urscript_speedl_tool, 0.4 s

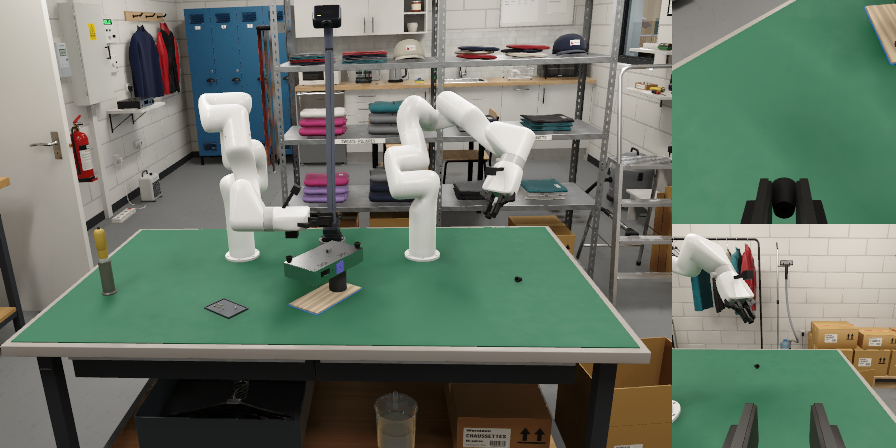R -53 543 1664, 100 1 -8, -8 -1 -100, 34. L 466 553 1748, -46 76 -47, -71 1 71, 15. Camera 797, -1 32 95, 100 3 0

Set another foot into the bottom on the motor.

speedl(in_tool([0.000, 0.001, 0.052, 0.01, 0.01, 0.00]), a=5) # right
rq_move(159) # right
speedl(in_tool([0.166, 0.082, 0.126, -0.36, 0.47, 0.34]), a=5) # left
rq_move(230) # left
